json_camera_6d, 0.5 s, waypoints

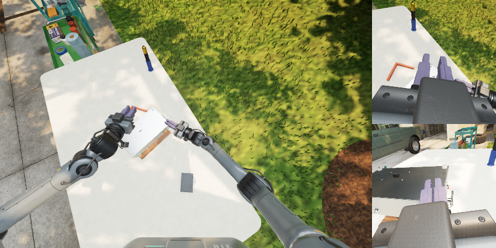R -110 -11 843, -86 -46 23, 51 -82 27, 6. L -247 -64 637, 16 -68 72, 98 17 -6, 18. Base. Head 0 69. Camera 1758, 0 -36 -93
{"right": {"position": [-0.110, -0.011, 0.843], "rotation": [-0.066, -0.355, -0.933, 0.510, -0.815, 0.275], "gripper": 0.006}, "left": {"position": [-0.247, -0.064, 0.637], "rotation": [0.080, -0.714, -0.695, 0.983, 0.172, -0.064], "gripper": 0.018}, "base": [0.000, 0.000, 0.000], "head": [0.001, 1.200]}

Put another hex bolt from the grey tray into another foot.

{"right": {"position": [-0.110, -0.009, 0.843], "rotation": [-0.067, -0.357, -0.932, 0.510, -0.815, 0.275], "gripper": 0.000}, "left": {"position": [-0.246, -0.064, 0.637], "rotation": [0.079, -0.715, -0.695, 0.983, 0.172, -0.065], "gripper": 0.018}, "base": [0.000, 0.000, 0.000], "head": [0.000, 1.200]}
